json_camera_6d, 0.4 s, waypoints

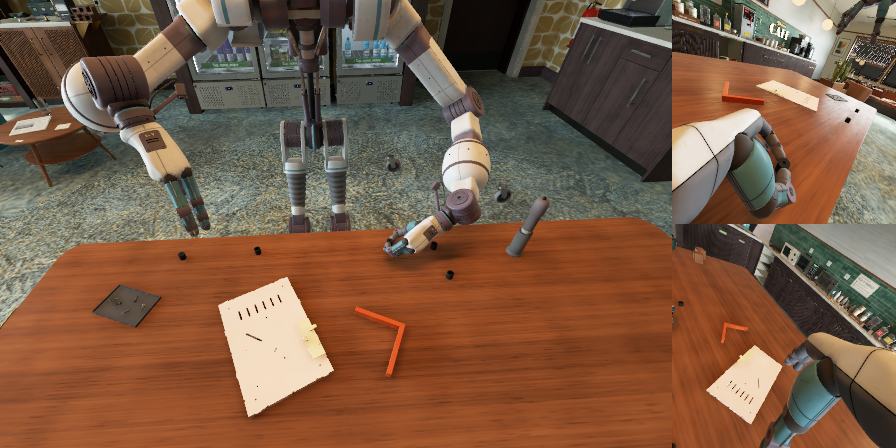R -305 -39 631, 2 73 68, 57 55 -61, 119, tips 21 -13 152, 30 130 154, 6 130 154. L 167 65 963, -65 27 71, 45 -61 65, 6, tips 25 -38 133, 27 -73 135, 9 -56 78. Base. Camera 1487, -2 -73 -68
{"right": {"position": [-0.305, -0.039, 0.631], "rotation": [0.823, -0.401, 0.401, 0.567, 0.551, -0.612], "gripper": 0.119, "thumb": [0.021, -0.013, 0.152], "index": [0.030, 0.130, 0.154], "middle": [0.006, 0.130, 0.154]}, "left": {"position": [0.167, 0.065, 0.963], "rotation": [-0.611, -0.741, -0.279, 0.449, -0.615, 0.649], "gripper": 0.006, "thumb": [0.025, -0.038, 0.133], "index": [0.027, -0.073, 0.135], "middle": [0.009, -0.056, 0.078]}, "base": [0.000, 0.000, 0.000]}

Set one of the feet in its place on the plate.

{"right": {"position": [-0.306, -0.039, 0.632], "rotation": [0.823, -0.402, 0.401, 0.567, 0.551, -0.612], "gripper": 0.119, "thumb": [0.021, -0.013, 0.152], "index": [0.030, 0.130, 0.154], "middle": [0.006, 0.130, 0.155]}, "left": {"position": [0.138, 0.037, 0.905], "rotation": [-0.687, -0.700, -0.195, 0.447, -0.618, 0.646], "gripper": 0.000, "thumb": [0.025, -0.043, 0.132], "index": [0.028, -0.068, 0.133], "middle": [0.009, -0.056, 0.078]}, "base": [0.000, 0.000, 0.000]}
